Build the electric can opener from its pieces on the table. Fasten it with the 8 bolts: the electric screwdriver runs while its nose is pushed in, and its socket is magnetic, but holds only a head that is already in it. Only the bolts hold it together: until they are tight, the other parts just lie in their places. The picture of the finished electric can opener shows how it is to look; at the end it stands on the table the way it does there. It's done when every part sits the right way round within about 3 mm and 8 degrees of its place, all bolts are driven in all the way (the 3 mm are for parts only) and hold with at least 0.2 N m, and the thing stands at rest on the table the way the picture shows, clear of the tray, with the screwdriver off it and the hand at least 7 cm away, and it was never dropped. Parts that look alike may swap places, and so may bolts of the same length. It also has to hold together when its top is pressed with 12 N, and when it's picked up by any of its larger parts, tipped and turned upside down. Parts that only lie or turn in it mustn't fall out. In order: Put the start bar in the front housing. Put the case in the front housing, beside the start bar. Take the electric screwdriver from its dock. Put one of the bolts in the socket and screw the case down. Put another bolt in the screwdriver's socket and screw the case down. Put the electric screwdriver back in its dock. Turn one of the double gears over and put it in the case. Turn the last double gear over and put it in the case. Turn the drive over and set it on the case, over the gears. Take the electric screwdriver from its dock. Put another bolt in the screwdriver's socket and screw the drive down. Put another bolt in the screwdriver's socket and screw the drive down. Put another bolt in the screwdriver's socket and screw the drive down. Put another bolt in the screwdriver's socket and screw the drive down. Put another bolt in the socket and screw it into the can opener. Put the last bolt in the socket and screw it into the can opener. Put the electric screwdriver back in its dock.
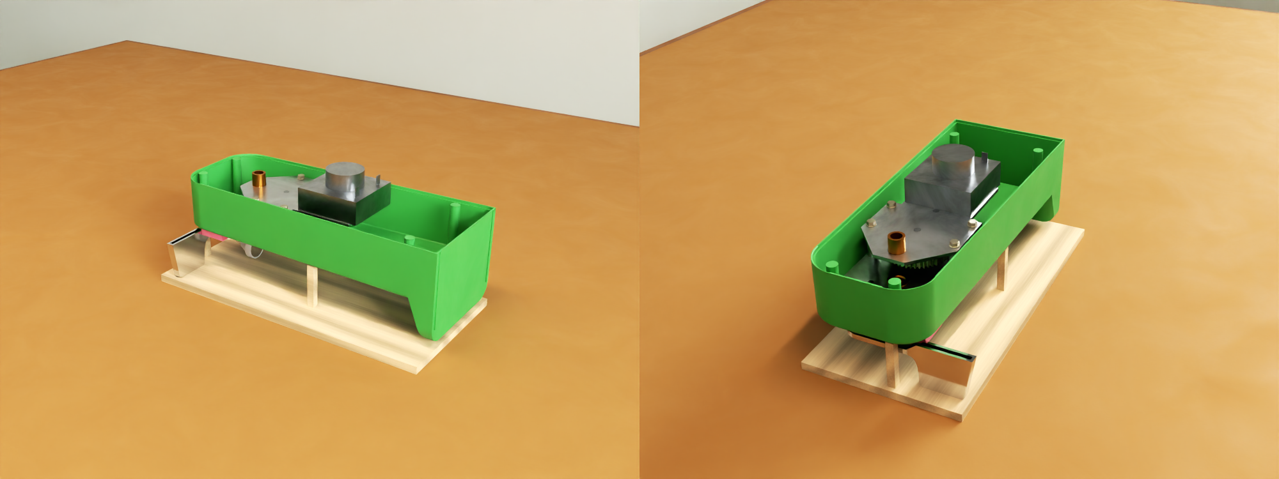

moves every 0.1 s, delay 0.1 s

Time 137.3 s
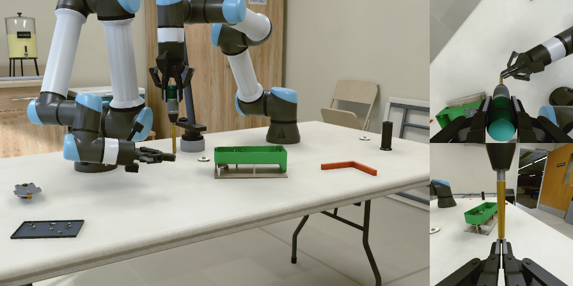C512 R467581600595517526527499404002 L470536601501600498403501525033

hold
hold
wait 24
L500500500
L500498500
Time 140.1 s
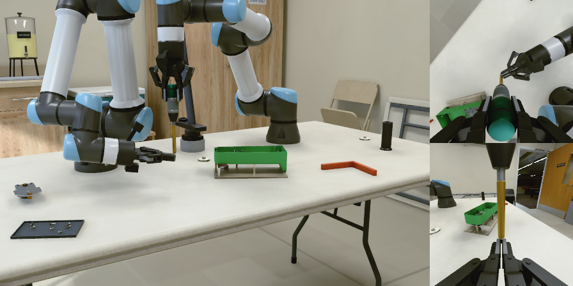C512 R467581600595516527527499404002 L470535601501600498403501525033

L500497501
L500495501
L500493500
L500494500
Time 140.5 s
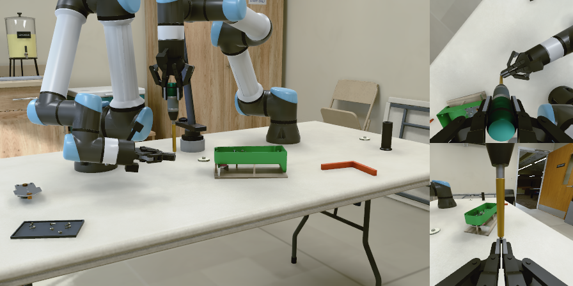C512 R467581600595516527527499404002 L470534601501600498403501525033

hold
hold
L500499500
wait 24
R501500500502500496500
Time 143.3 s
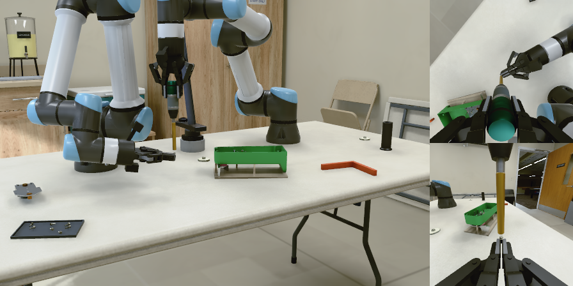C512 R467581600595516527527499404002 L470533601501600498403501525033

R501501500503500490500 L501500500
R501501500502500490500 L502501500
hold
hold
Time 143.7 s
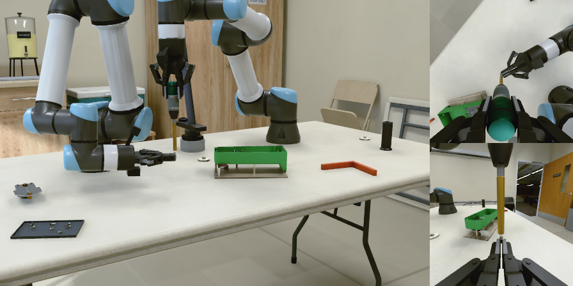C512 R467581601596505527527499404002 L470533601501600498403501525033

R500500500
hold
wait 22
L500502500
L499504500
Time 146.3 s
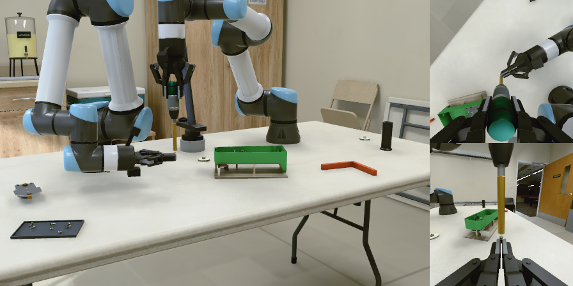C512 R467581601596505527527499404002 L470534601501600498403501525033

L499504500
L500502500
L501502500
L501504500
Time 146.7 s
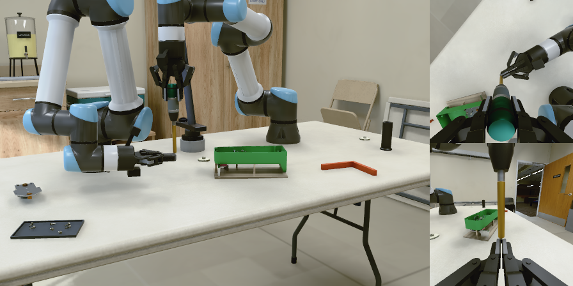C512 R467581600596505527527499404002 L470535601500600498403501525033

L500506500
L500507500
R500499500501500499500 L500503500
L500499500
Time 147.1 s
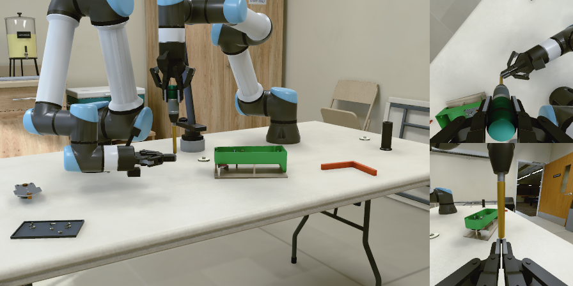C512 R467581600596505527527499404002 L470536601501600498403501525033

hold
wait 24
R500500500500500500514
R500500500500500500504
hold
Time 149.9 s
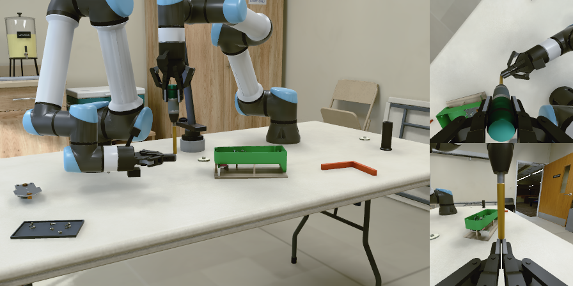C512 R467581600596505527527499404002 L470536601501600498403501525033

hold
hold
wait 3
L500498500
L500496500
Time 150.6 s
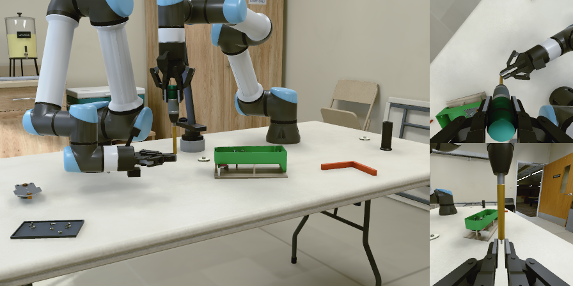C512 R467581601596505527527500404010 L470536601501600498403501525033

L500495500
L500494500
L500493501
L500491500
